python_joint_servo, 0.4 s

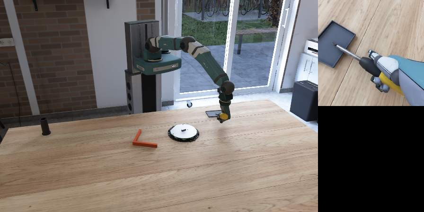R joints -7 73 53 56 -44, 655 62 24, -42 -48 -77, 46 62 -63, 0, tips 64 96 79, 22 32 72, 4 29 69. Torso joints 648. Base. Camera 1623 -928 803, -76 47 -45, 53 85 -1
arm.servo_j([-0.125, 1.276, 0.927, 0.985, -0.774])
arm.gripper.move(0.000)
arm.move_thumb(0.064, 0.096, 0.079)
arm.move_index(0.022, 0.032, 0.072)
arm.move_middle(0.004, 0.029, 0.069)
torso.move(0.648)
base.move(0.000, 0.000, 0.000)

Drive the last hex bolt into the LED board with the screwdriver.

arm.servo_j([-0.138, 1.300, 0.897, 1.037, -0.769])
arm.move_thumb(0.065, 0.096, 0.080)
arm.move_index(0.022, 0.034, 0.064)
arm.move_middle(0.005, 0.034, 0.058)
